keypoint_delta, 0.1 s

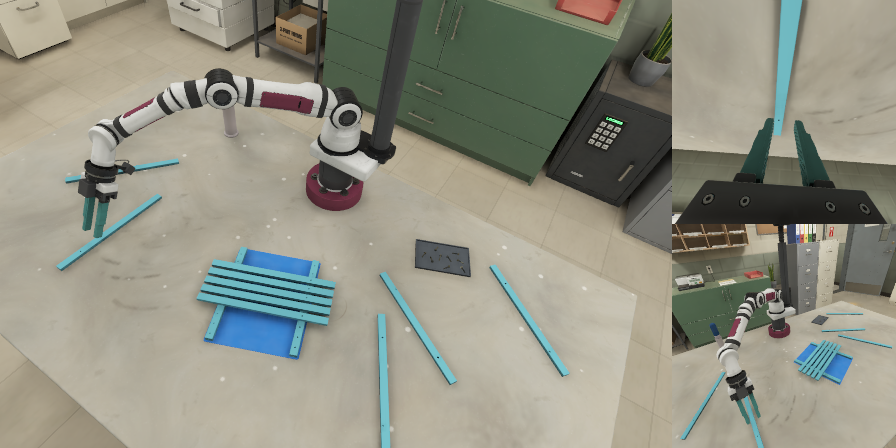R -528 846 672, -26 86 -43, 85 -1 -53, 30. Camera 902, 7 75 65, 100 -9 0

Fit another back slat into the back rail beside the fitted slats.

R496500503496500503495501501
